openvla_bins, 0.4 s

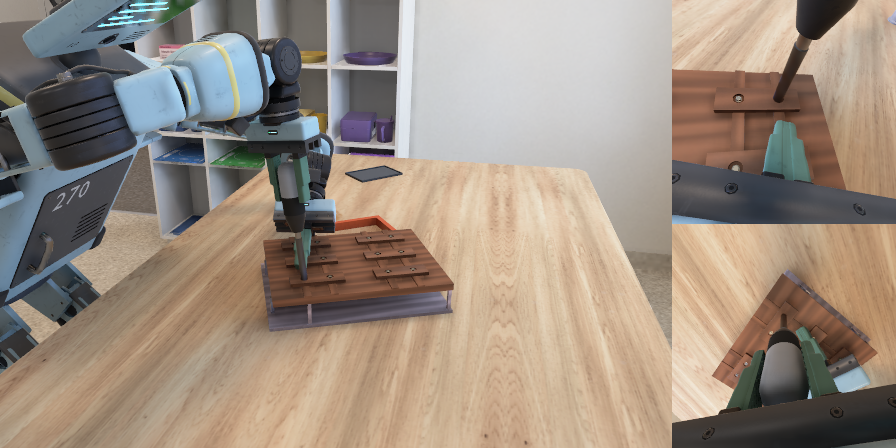R -72 -49 937, 13 93 34, -86 -6 50, 36. L -63 67 1030, -5 85 -52, -100 -1 8, 0. Base. Camera 1286, -1 -93 -38

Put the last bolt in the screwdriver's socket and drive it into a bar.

128 128 128 128 128 128 0 129 138 132 128 128 128 0 128 128 128
